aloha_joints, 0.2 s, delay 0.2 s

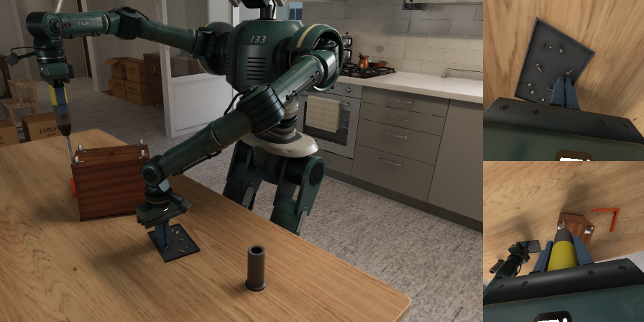R joints 108 21 -111 54 -67 89 34, 603 -197 341, -1 0 -100, -8 -100 0, 37. L joints 77 15 -117 70 -92 57 -29, 491 88 15, 0 0 -100, 100 4 0, 2. Torso joints 449. Base. Camera 886 822 577, -63 -68 -38, -74 68 1
[1.346, 0.263, -2.047, 1.226, -1.611, 0.990, -0.506, 0.02, 1.888, 0.375, -1.945, 0.937, -1.178, 1.552, 0.586, 0.34, 0.449, 0.000, 0.000, 0.000]

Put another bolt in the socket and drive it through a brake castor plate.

[1.345, 0.262, -2.047, 1.225, -1.611, 0.989, -0.507, 0.00, 1.884, 0.382, -1.944, 0.954, -1.183, 1.543, 0.570, 0.01, 0.449, 0.000, 0.000, 0.000]
